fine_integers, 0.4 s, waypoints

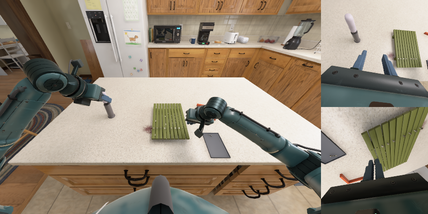R 503 -156 107, 48 16 -86, 7 97 22, 6. L 491 246 262, 64 -11 -76, -17 -98 0, 45. Base. Head 0 39. Camera 115 0 523, 78 0 -63, 0 -100 0
50281,-15575,10735,1593,26315,2656,618,49073,24619,26174,28886,-2550,10562,4503,0,0,0,13,6786

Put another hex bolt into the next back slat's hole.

50940,-12934,9316,-2809,25029,1308,461,49051,24603,26196,28882,-2552,10563,4503,-1,8,0,-12,6786
